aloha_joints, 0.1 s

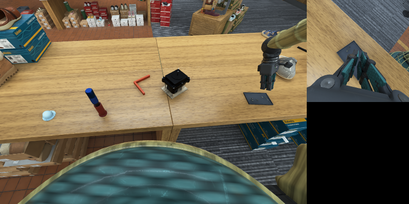R joints 132 31 -5 86 -47 -67 147, 673 -634 103, -41 -30 -86, -60 80 1, 9. Torso joints 574. Base. Camera 124 3 652, 59 3 -81, 6 -100 0
[2.307, 0.542, -0.093, 1.509, -0.821, -1.166, 2.573, 0.08, 0.574, 0.000, 0.000, 0.000]

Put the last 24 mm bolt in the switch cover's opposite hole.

[2.185, 0.533, -0.125, 1.365, -0.747, -1.298, 2.611, 0.08, 0.574, 0.000, 0.000, 0.000]
